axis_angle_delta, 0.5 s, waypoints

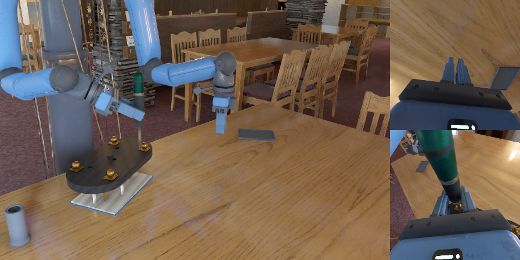R 418 41 221, 38 80 -46, 90 -43 1, 30. L 439 339 116, 1 -1 -100, -64 77 -1, 11. Base. Camera 1291 -403 573, -74 55 -38, 58 81 3

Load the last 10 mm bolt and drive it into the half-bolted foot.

right position: 0.0 0.0 -0.4; rotation: 0.96 -0.12 -0.23 0.2; gripper: 0.0
left position: 0.0 0.0 0.0
